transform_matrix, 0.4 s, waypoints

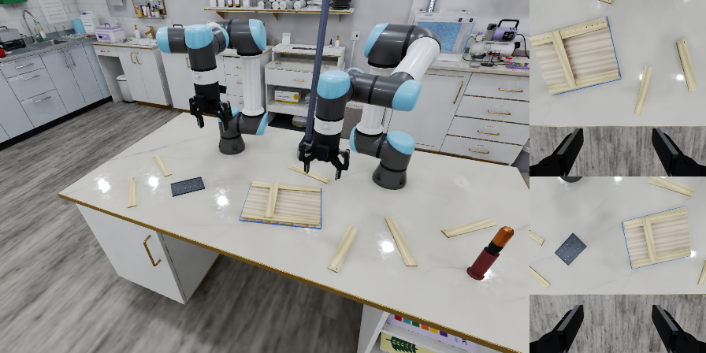R 523 -202 393, 0 0 -100, 0 100 0, 85. L 532 181 304, 0 0 -100, 0 100 0, 85. Camera 1223 292 805, -73 -32 -60, -39 92 -3
right matrix: -1.000 0.000 0.002 0.523 0.000 1.000 0.004 -0.202 -0.002 0.004 -1.000 0.393; gripper: 0.085
left matrix: -1.000 0.002 -0.002 0.532 0.002 1.000 -0.004 0.181 0.002 -0.004 -1.000 0.304; gripper: 0.085

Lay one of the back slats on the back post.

left matrix: -0.999 0.049 -0.004 0.528 0.049 0.999 -0.004 0.209 0.004 -0.004 -1.000 0.249; gripper: 0.054
